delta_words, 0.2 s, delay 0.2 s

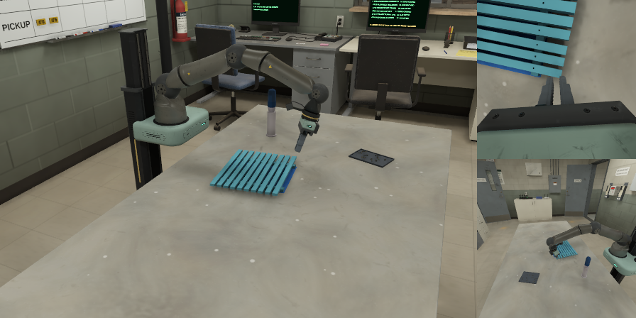R 222 665 1520, -31 95 -9, 4 11 99, 11. Base. Camera 725, -1 42 91, 100 2 0

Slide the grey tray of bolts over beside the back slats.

R right 14 away 4 tipaway 1 ccw 17 tipleft 3
